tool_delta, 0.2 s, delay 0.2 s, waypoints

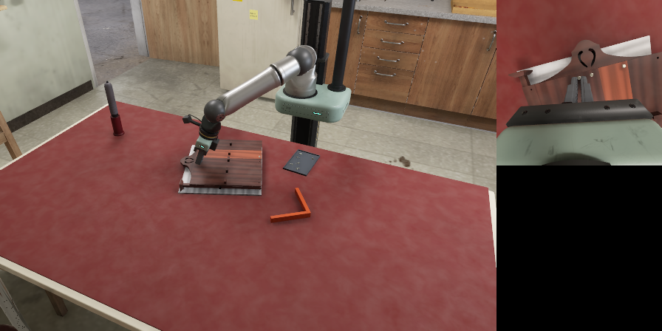R -180 807 1160, -32 95 7, 21 -1 98, 6. Base. Camera 1616, 0 58 81, 100 0 0

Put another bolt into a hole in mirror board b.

R499500503500500500494 B500500500
